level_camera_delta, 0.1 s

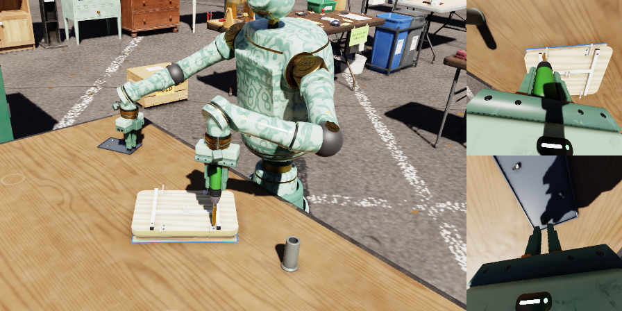R -351 816 1600, 0 100 0, 48 0 88, 14. L -9 657 1077, 0 100 0, -98 0 22, 33. Base. Camera 849, 3 47 88, 100 -6 0

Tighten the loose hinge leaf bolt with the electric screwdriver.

R500500500 L499502497500500500490 B500500500
